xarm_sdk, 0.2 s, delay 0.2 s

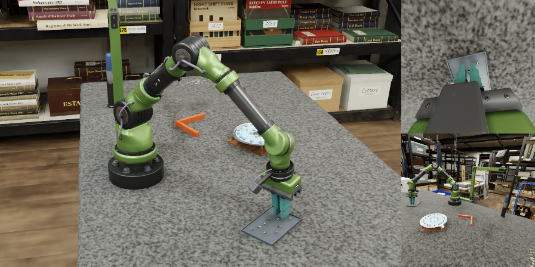R 358 -307 786, 14 10 -98, 57 -82 0, 12. Camera -90 -1337 1534, 19 88 -43, 98 -21 1
arm.set_servo_cartesian([358.5, -307.0, 785.8, 179.9, -10.1, 35.0])
arm.set_gripper_position(111)

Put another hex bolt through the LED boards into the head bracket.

arm.set_servo_cartesian([358.5, -307.1, 779.3, 179.9, -10.1, 35.0])
arm.set_gripper_position(83)
